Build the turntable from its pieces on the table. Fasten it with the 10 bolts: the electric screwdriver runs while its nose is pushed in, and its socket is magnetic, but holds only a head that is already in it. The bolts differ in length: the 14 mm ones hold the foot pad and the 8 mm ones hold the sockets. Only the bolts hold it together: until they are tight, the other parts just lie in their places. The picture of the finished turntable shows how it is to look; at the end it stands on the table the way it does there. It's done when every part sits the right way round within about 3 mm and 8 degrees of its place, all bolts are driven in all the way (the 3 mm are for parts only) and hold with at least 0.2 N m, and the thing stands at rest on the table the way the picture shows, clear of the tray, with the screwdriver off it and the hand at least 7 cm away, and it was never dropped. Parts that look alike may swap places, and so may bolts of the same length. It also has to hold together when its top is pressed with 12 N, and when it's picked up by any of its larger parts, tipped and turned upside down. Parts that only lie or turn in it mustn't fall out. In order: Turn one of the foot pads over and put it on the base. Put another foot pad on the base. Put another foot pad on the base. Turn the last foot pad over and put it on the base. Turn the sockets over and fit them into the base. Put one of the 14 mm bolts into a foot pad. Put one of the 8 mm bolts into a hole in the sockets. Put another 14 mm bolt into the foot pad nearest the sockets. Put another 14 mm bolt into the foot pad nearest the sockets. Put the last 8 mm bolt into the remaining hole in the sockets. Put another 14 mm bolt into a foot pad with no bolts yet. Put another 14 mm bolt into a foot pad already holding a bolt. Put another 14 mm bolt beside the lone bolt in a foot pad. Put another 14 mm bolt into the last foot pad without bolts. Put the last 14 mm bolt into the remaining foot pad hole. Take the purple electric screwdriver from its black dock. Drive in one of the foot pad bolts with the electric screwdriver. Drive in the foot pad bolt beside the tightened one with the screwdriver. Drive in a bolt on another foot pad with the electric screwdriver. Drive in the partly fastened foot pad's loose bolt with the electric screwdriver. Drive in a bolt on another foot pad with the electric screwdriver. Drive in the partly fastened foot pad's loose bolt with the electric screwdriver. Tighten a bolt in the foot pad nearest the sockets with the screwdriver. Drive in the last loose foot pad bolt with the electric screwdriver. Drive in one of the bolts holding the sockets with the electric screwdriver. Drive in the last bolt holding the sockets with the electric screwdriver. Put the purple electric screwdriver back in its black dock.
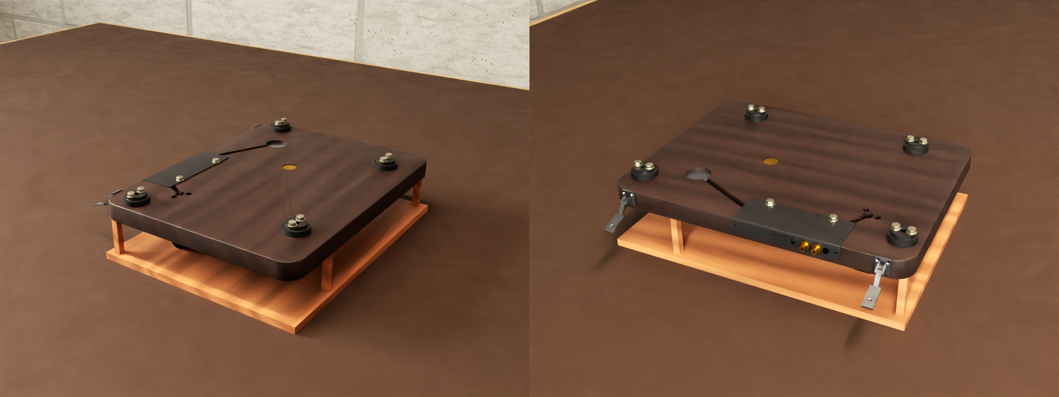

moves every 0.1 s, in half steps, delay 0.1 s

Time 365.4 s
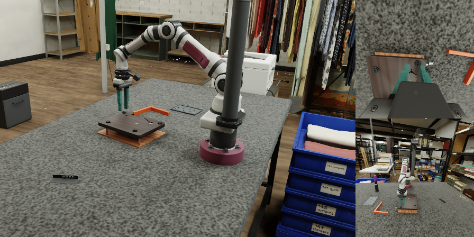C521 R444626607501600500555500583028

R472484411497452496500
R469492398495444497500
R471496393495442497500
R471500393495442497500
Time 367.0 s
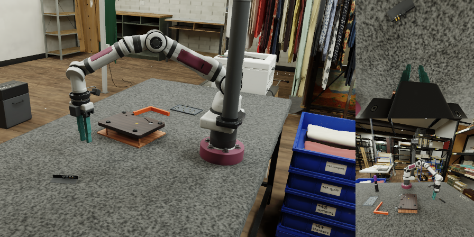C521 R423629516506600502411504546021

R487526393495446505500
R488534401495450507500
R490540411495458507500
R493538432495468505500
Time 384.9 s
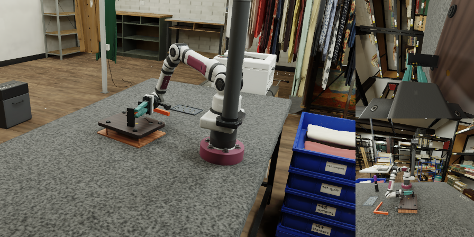C521 R463617567470500405498600500014

R500502500
hold
R500502500500502500514
R500500500500502500508
R500500500
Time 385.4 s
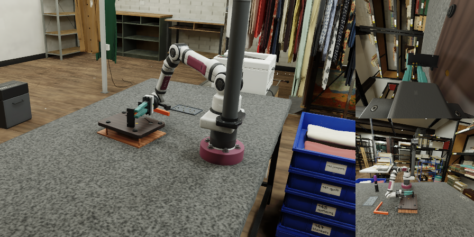C521 R463617567470500405498600500014

hold
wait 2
R502500502
R505500505
R508500511
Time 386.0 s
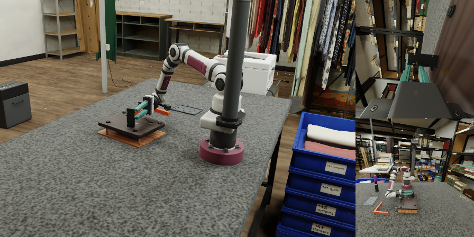C521 R464617567469500405498600500022

R506500513
R504500514
R503500508
hold
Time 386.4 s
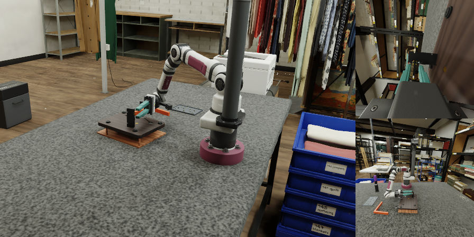C521 R465617570469500405498600500022

hold
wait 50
R500500502
R503498508500498500500
R504498512503494495500
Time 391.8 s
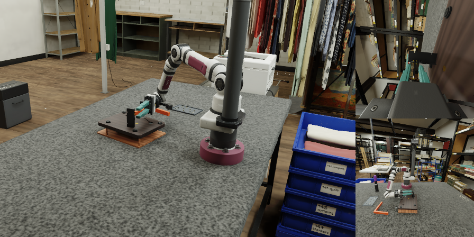C521 R465617570469500405498600500022

R504496514511486490500
R502492510519476483500
R500488502530466475500
R499486496539458465500
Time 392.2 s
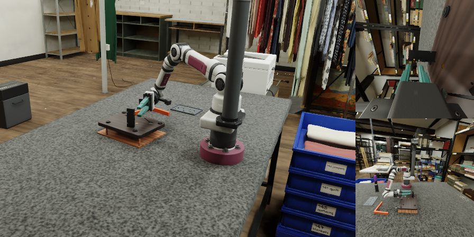C521 R466616573482512402507599511022

R497486494546458460500
R497488492554460457500
R496490488558464456500
R498490486560470456500
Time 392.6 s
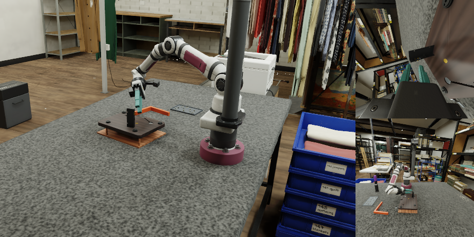C521 R465613571519545413526583549022

R498490486562474458500
R498492488567478461500
R498496488569480463500
R498498488572482466500
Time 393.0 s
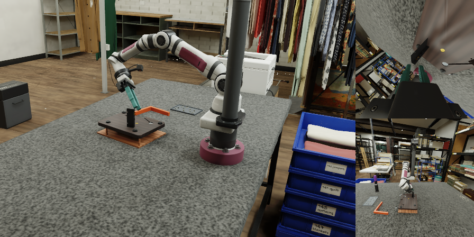C521 R465611569550568447534542585022

R498498488572484472500
R496500488573486476500
R496502488576486480500
R496504488576484484500
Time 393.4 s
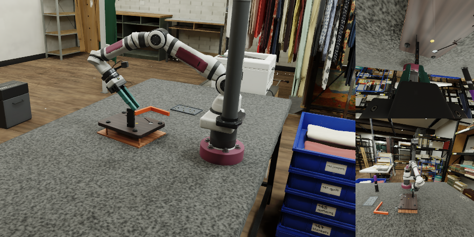C521 R464611566569572492527486595022

R496506490577482490500
R496508490578478493500
R498508490576476496500
R498508490575472500500
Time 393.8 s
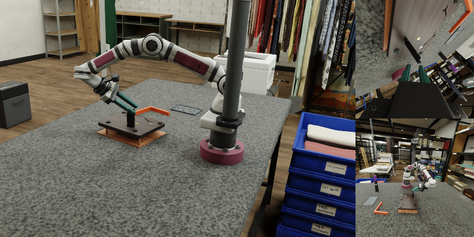C521 R463612564571558540511435575022

R496510490574466504500
R496512488572462505500
R496514488568458507500
R499512492558458507500
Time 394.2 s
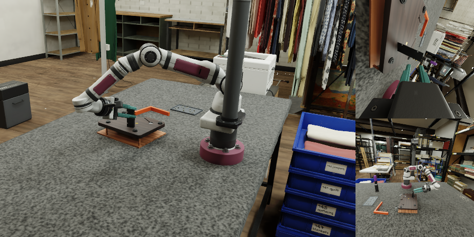C521 R463614562558531575501408538022

R500510500545462505500
R504508510531470503500
R507506515517482503500
R505504517508492501500
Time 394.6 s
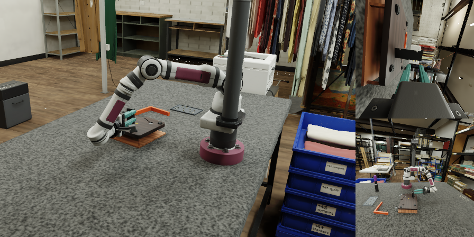C521 R463616562531502595499400502022

R505502515
R504500512500500500500
R501500506
hold
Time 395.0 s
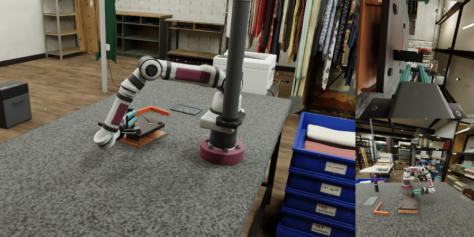C521 R464617565529500596499400500022

hold
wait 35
R500500502
R503500506
R504500510
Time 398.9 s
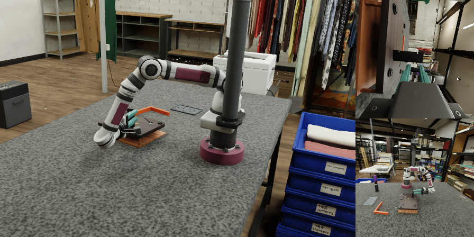C521 R464617566530500596499400500022

R502500512
R502500512
R500500510
R499500506
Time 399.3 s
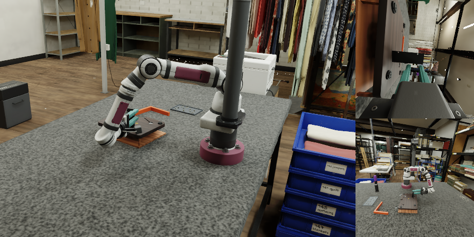C521 R464617568530500596499400500022

R499500504
R498500502
R498500500500500500478
hold
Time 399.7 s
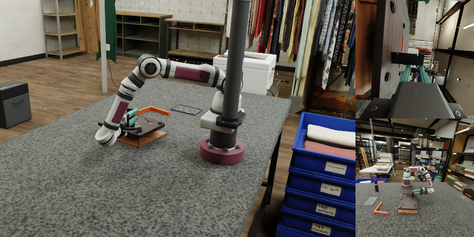C521 R464617569530500596499400500022

hold
hold
hold
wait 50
R500496500
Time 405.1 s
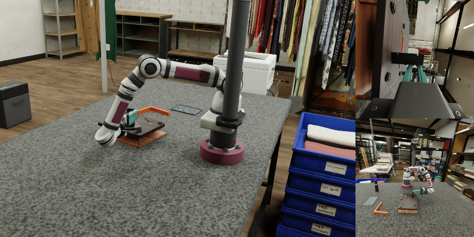C521 R464617569530500596500400500013

R500488502498500498500
R501478506491504495500
R498470512482508489500
R497468521466512479500
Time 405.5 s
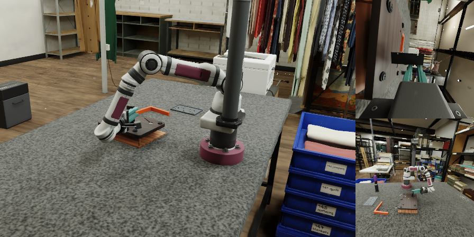C521 R464614570531504595497400505013

R494470527453512473500
R493476534440512469500
R494484539430508471500
R495490541425502474500
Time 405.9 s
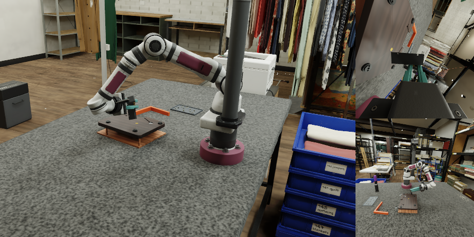C521 R463608576543530585480411542013

R495494543423494478500
R495498545422486484500
R495504547424478492500
R496510549425472498500
